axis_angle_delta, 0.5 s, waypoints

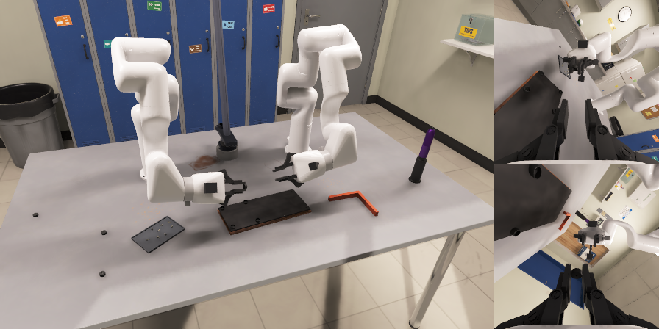R 448 -92 151, 2 99 -15, -59 13 80, 16. L 427 74 158, 0 -99 -14, -57 -11 81, 25. Camera 1318 -363 816, -80 28 -54, 32 95 2

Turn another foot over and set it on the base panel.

right position: -1.8 5.0 0.9; rotation: 0.99 0.11 0.08 8.4; gripper: 1.0
left position: 0.2 -5.1 0.2; rotation: -1.00 0.01 0.02 8.0
